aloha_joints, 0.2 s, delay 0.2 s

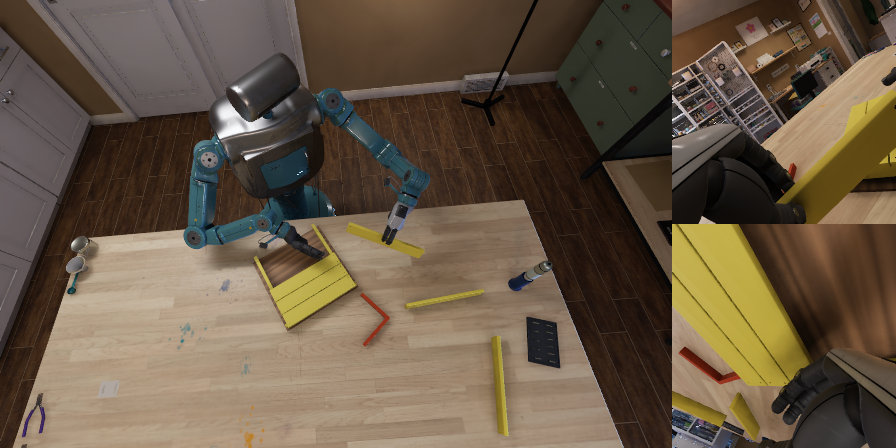R joints 44 39 -54 130 10 -53 -127, 547 -62 135, 86 46 23, 11 27 -96, 28, tips 15 26 124, 21 68 125, 4 68 125. L joints 59 29 -16 90 73 -77 -19, 625 172 166, 11 -38 -92, -65 67 -35, 5, tips 15 -37 124, 20 -57 125, 4 -57 126. Torso joints 190. Base. Camera 960 -146 1157, -42 17 -89, 48 87 -6
[1.030, 0.504, -0.279, 1.576, 1.278, -1.339, -0.335, 0.06, 0.015, -0.037, 0.124, 0.020, -0.057, 0.125, 0.004, -0.057, 0.126, 0.765, 0.678, -0.940, 2.270, 0.178, -0.932, -2.224, 0.29, 0.015, 0.026, 0.124, 0.021, 0.068, 0.125, 0.004, 0.068, 0.125, 0.190, 0.000, 0.000, 0.000]

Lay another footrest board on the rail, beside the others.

[1.050, 0.409, -0.296, 1.554, 1.451, -1.390, -0.510, 0.00, 0.015, -0.055, 0.117, 0.020, -0.047, 0.121, 0.005, -0.051, 0.122, 0.560, 0.883, -0.863, 2.272, 0.034, -0.462, -2.204, 0.29, 0.015, 0.026, 0.124, 0.021, 0.068, 0.126, 0.004, 0.068, 0.125, 0.190, 0.000, 0.000, 0.000]
